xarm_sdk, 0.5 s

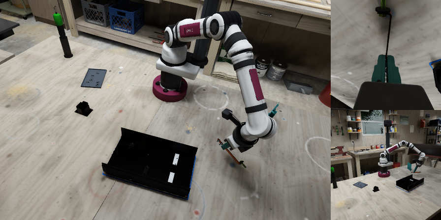R 267 312 825, -34 -15 -93, 77 -62 -18, 2. Camera 760 214 1432, -67 -20 -72, -36 93 8
arm.set_servo_cartesian([267.0, 311.6, 825.0, -169.0, 19.1, 54.9])
arm.set_gripper_position(18)

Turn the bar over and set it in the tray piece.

arm.set_servo_cartesian([326.1, 215.3, 867.1, -186.6, 23.0, 31.1])
arm.set_gripper_position(0)
